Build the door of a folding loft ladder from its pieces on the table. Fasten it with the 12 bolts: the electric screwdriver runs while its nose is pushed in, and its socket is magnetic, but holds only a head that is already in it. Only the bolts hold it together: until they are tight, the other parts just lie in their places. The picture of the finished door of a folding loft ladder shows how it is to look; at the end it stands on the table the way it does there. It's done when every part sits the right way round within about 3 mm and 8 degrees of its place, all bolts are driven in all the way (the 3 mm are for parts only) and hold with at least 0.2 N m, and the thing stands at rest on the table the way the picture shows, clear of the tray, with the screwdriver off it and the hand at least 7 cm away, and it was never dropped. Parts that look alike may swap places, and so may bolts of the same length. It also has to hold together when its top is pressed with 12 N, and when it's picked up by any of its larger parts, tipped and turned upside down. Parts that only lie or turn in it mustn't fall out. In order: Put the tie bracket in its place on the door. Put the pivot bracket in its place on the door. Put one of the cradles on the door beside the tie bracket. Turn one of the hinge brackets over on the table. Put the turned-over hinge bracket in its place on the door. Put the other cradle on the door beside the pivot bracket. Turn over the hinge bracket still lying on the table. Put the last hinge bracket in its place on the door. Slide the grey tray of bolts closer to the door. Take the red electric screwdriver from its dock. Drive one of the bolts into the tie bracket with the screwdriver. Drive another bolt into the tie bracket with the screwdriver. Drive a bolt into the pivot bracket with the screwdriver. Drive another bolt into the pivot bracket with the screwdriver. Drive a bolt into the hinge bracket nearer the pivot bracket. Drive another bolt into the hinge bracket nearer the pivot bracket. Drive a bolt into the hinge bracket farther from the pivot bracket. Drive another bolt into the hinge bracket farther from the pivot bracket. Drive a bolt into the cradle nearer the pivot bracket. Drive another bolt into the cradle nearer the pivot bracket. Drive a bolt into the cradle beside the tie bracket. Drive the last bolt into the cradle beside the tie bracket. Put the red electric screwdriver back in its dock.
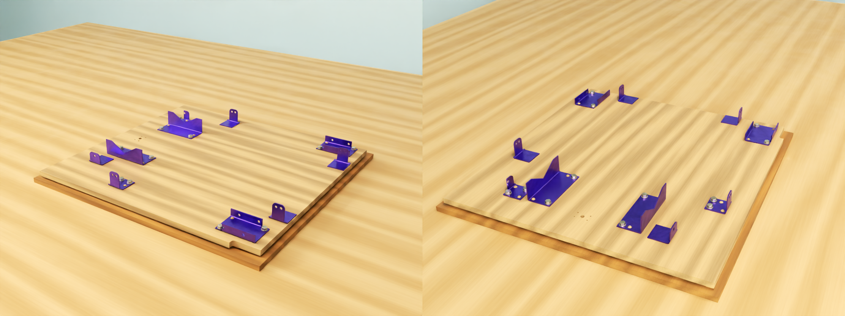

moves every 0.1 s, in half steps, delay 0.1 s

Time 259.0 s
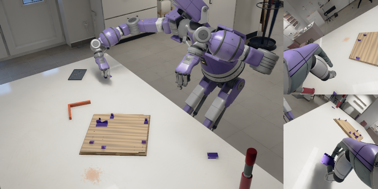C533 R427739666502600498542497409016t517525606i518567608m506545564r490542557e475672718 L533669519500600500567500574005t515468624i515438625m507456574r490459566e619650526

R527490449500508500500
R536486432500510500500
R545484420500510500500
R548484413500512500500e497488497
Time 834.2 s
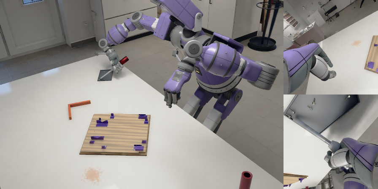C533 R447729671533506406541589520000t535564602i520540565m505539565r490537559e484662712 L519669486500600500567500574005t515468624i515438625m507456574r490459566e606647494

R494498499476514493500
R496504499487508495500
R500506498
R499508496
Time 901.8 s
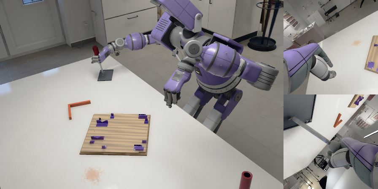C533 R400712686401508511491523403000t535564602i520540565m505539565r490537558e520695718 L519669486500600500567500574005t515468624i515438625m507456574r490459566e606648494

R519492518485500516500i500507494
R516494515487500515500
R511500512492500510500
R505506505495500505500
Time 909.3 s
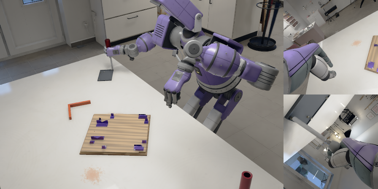C533 R423710718443499582418511444000t535564602i520540565m506540565r490538558e533683723 L519669486500600500567500574005t515468624i515438625m507456574r490459566e606648494

R457504473509470469500
R448510454519462459500e439426510
R447516438526458455500e429438502
R455522428533458455500e427452496
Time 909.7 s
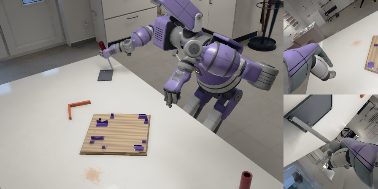C533 R413712710427507568438536430000t535564602i520540565m505540565r490538558e525671726 L519669486499600500567500574005t515468624i515438625m507456574r490459566e606648494

R466530424538458458500r500506496e428466490
R476534421540456462500e429474486 Le498504500
R485540426541456466500e436486482
R496544429540460470500m501508495e445498482
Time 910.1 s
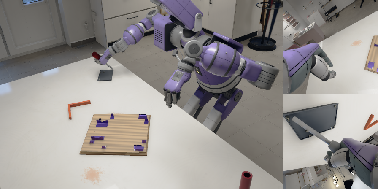C533 R405720693412514546475569432000t535564602i520540565m505540565r490538558e510663724 L519670486500600500567500574005t515468624i515438625m507456574r490459566e606647494

R500536445532468478500
R503534460525478484500e466506487
R503524477516486490500
R501514487507494494500
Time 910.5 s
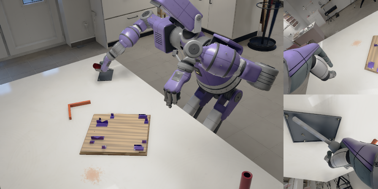C533 R405727682407518531499585447000t535564602i520540565m506540565r490538558e500663720 L519669486500600500567500574005t515468624i515438625m507456574r490459566e606648494

R501506498501498498500e498506499
Le502494500
Re502504501
Rm499508495 Le502494501
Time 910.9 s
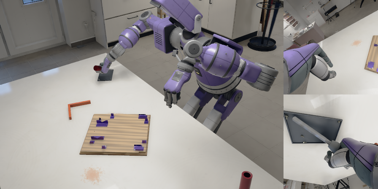C533 R405728681406518530501586449000t535564602i520540565m506540565r490538558e498664720 L519669486499600500567501574005t515468624i515438625m507456574r490459566e605649493

Re504510501
hold
Ri501507494
hold
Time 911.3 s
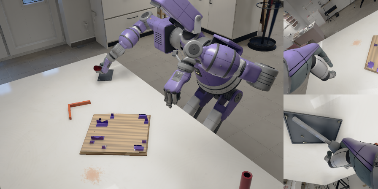C533 R405729681406518530501586449000t535564602i520540565m505540565r490538558e499665720 L519669486500600500567500574005t515468624i515438625m507456574r490459566e606649494

Rr499506496
hold
hold
hold
Rm501508494r499505496
Ri500506493
hold
hold
Rm500508495
hold
Ri501506493
hold
hold
Rr500505496
hold
hold
Rm499508495
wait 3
Rr500505495
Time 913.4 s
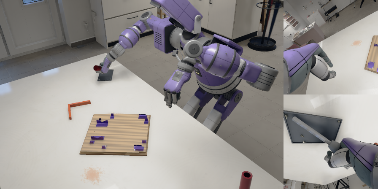C533 R405729681406518530501586449000t535564602i520540565m505540565r490538558e499665720 L519669486500600500567500574005t515468624i515438625m507456574r490459566e606649494

Rm500508495
hold
hold
hold
hold
Rm501508495
hold
Rr499506496
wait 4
Rm499508495
hold
hold
hold
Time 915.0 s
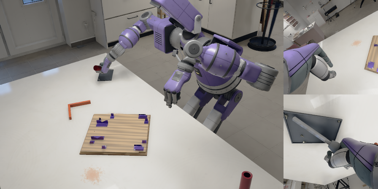C533 R405729681406518530501586449000t535564602i520540565m505540564r490538558e499665720 L519669486500600500567500574005t515468624i515438625m507456574r490459566e606649494

hold
R496496501500504498500
R491492504497510497500
R482488512496522493500e484512491
R474486522493538489500
R466484530491552488500m501508495
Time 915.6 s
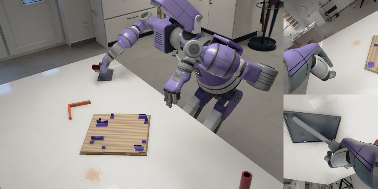C533 R403728683409521537498585448000t535564602i520540565m505540564r490538558e497665719 L519669486500600500567500574005t515468624i515438625m507456574r490459566e605649494

R464482539487562487500
R470488546485568487500
R479492552483570490500e449484467
R490496554484570491500r500506496
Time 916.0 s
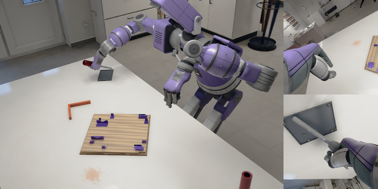C533 R397725692434532568483582445000t535564602i520540565m506540564r490537558e487665713 L519669486500600500567500574005t515468624i515438625m507456574r490459566e605649494

R503498557482570494500
R517502556481570496500
R527502553480572501500m499508495
R536506547480572503500
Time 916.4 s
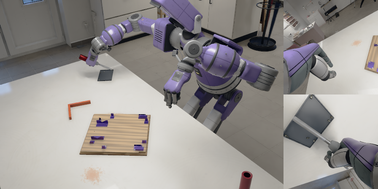C533 R399726705476544586459576450000t535564602i520540565m506540564r490538558e480663708 L519669486500600500567500574005t515468624i515438625m507456574r490459566e606649494

R544510541481570505500
R557514534481570508500
R566518528484570512500
R568522519486566511500
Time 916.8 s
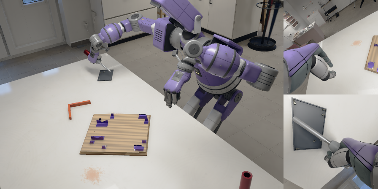C533 R410729713519556580434568468000t535564602i520540565m505540564r490538558e481663709 L519669486500600500567500574005t515468624i515438625m507456574r490459566e606649494

R566524511488560511500
R556522503492548510500
R541520499494536510500
R526514498497522505500
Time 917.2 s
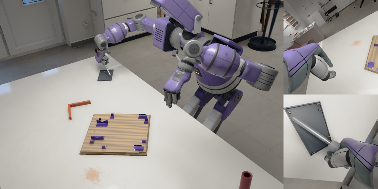C533 R425734716545565562420560495000t535564602i520540565m505540564r490538558e487665714 L519669486500600500567500574005t515468624i515438625m507456574r490459566e606649494

R512510497499510502500m501508495
R504506499r499505496
R500502500499500502500i500506493
R500498500
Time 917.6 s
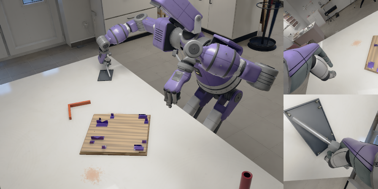C533 R429737715549567556419558502000t535564602i520540565m506540564r490538558e489665715 L519669486500600500567500574005t515468624i515438625m507456574r490459566e606649494

hold
hold
hold
Rm499508495
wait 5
Ri501506493
hold
Rm501508495
Rr500506496
hold
hold
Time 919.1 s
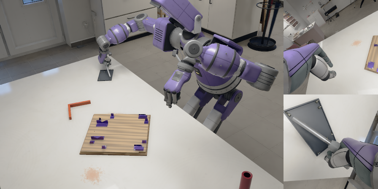C533 R429737715549567556418558502000t535564602i520540565m506540564r490538558e489665715 L519669486500600500567500574005t515468624i515438625m507456574r490459566e606649494

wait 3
R500500498
R500506498498500500500
R500512498496500501500m499508495
R501514498
R501512498498500500500
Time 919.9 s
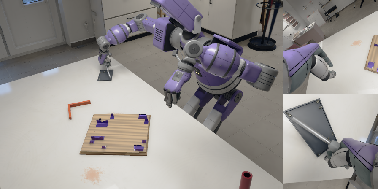C533 R428739715549568555419558501000t535564602i520540565m505540564r490538558e489665715 L519669486500600500567500574005t515468624i515438625m507456574r490459566e606649494

R503508497
R503506497
R506504499
R504504499
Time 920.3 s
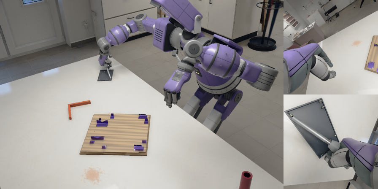C533 R429740714549568555419558501000t535564602i520540565m505540564r490538558e489665714 L519669486500600500567500574005t515468624i515438625m507456574r490459566e606649494

R503502497
Rm501508496r499505496
R503500497
R501502496500498502500
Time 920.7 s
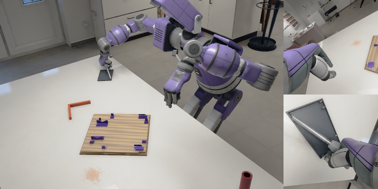C533 R430741714549568554419558501000t535564602i520540565m506540565r490538559e489666715 L519669486500600500567500574005t515468624i515438625m507456574r490459566e606649494

R497504495500494508500m500508495
R495506495496490517500
R491506496492484527500
R487508497490478535500i501507494
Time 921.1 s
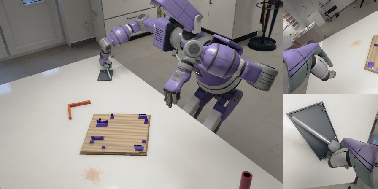C533 R429742713542574553414551496000t535564602i520540565m506540565r490538559e491666716 L519669486500600500567500574005t515468624i515438625m507456574r490459566e606649494

R485508499489476540500
R485506499489476540500r500505495
R485504497489476540500
R483504498489476540500
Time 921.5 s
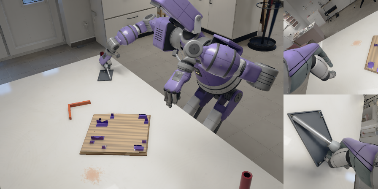C533 R424744713513586550406527478000t535564602i521540565m506540565r490538559e503669721 L519669486500600500567500574005t515468624i515438625m507456574r490459566e606649494

R483504496487476540500
R485502495489476540500e551520509
R485502495489478540500
R487502497490480535500
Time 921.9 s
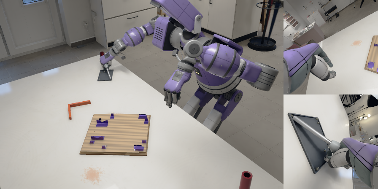C533 R419745711481589541407498462000t535564602i521540565m506540565r490537558e514673724 L519669486500600500567500574005t515468624i515438625m507456574r490459566e606649494

R492502500493486524500m499508495
R497500503500494508500
R503496505506504492500i500506493
R510492506513512476500
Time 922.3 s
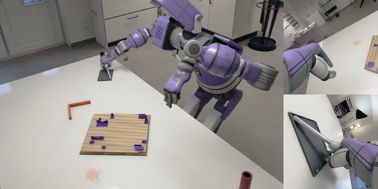C533 R417745711469588535411485457000t535564602i521540565m505540565r490537558e520677724 L519669486500600500567500574005t515468624i515438625m507456574r490459566e606648494

R519490504517522459500
R523488501521530448500
R525488500523532441500e417480480
R525488500523532441500m500508494
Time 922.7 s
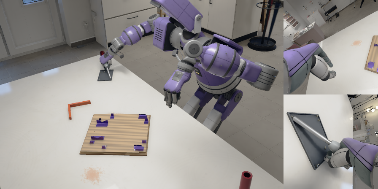C533 R423744713503588548405518473000t535564602i520540565m505540565r490537558e511670724 L519669486500600500567500574005t515468624i515438625m507456574r490459566e606648494

R525490500521532442500
R523492501519528450500r500506496
R514494499513518466500
R508496498509508484500
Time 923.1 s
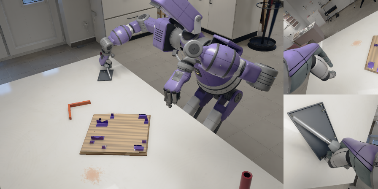C533 R429741713545572553416554498000t535564602i520540565m505539564r490537558e493667717 L519669486500600500567500574005t515468624i515438625m507456574r490459566e605649494

R501500498m501508495r499506495
R498502499501496506500
R493506497496488517500
R489506498492482528500
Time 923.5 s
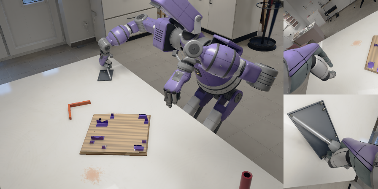C533 R429741713546571553417555499000t535564602i520540565m506540564r490538558e490666715 L519669486500600500567500574005t515468624i515438625m507456574r490459566e605649494

R488506501490478535500m500508495
R485506499489476540500
R485506497489476540500
R485506495487476540500i501507494
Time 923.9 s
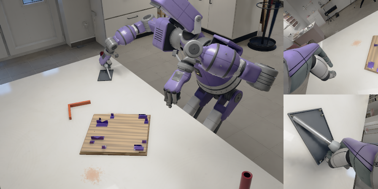C533 R425743713520583551407533483000t535564602i520540565m506540564r490538558e501669720 L519669486500600500567500574005t515468624i515438625m507456574r490459566e605649494

R485504495487476540500
R485504495487476542500e556518512
R483502496487476542500
R485502497487476540500
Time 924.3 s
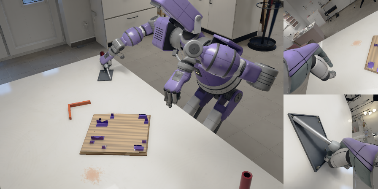C533 R421745712489589544406505466000t535564602i520540565m506540565r490538558e512673724 L519669486500600500567500574005t515468624i515438625m507456574r490459566e606649494

R487500499489480533500i501506493
R490496500493486524500m499508495
R493490504499492513500
R494482510
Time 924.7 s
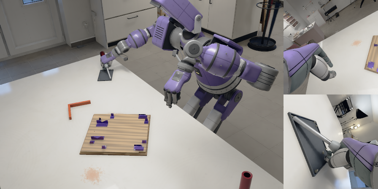C533 R417745711467588534412484456000t535564602i521540565m505540565r490537558e520678724 L519669486500600500567500574005t515468624i515438625m507456574r490459566e606649494

R492474518500498502500
R489470525r500506496
R489468525
R492472518
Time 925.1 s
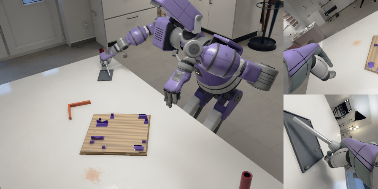C533 R415740715465587534412483455000t535564602i521540565m505540565r490538558e520674725 L519669486500600500567500574005t515468624i515438625m507456574r490459566e606649494

R496484509
R499494502m500508495
hold
hold
hold
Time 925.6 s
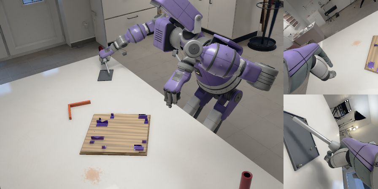C533 R414737717465587535412483455000t535564602i521540565m505540565r490538558e519670725 L519669486500600500567500574005t515468624i515438625m507456574r490459566e606649494

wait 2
R500498498500500498500
Rm501508495
hold
R502498500
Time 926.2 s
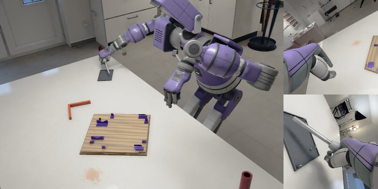C533 R414737717466587534412484455000t535564602i521540565m506540565r490538558e519670725 L519669486500600500567500574005t515468624i515438625m507456574r490459566e606649494

hold
Rr499506496
hold
Ri500506493m499508494
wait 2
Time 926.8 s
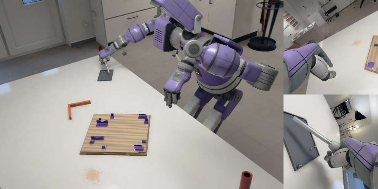C533 R415737717466587534412484455000t535564602i521540565m506540564r490538558e519670725 L519669486500600500567500574005t515468624i515438625m507456574r490459566e606649494

hold
hold
hold
Rm500508495
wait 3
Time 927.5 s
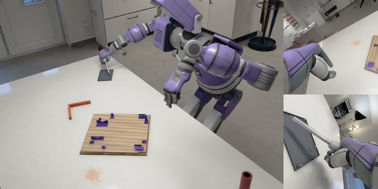C533 R415737717466587534412484455000t535564602i520540565m505540564r490538558e519670725 L519669486500600500567500574005t515468624i515438625m507456574r490459566e606649494

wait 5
Ri501506493
hold
Rr500505495
hold
hold
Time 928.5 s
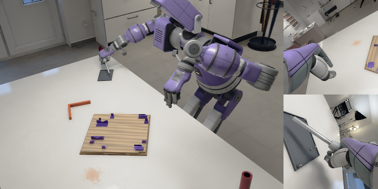C533 R415737717466587534412484455000t535564602i520540565m505540564r490537558e519670725 L519669486500600500567500574005t515468624i515438625m507456574r490459566e606649494

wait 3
Rm501508495
Rr499506496
hold
Rm500508495
hold
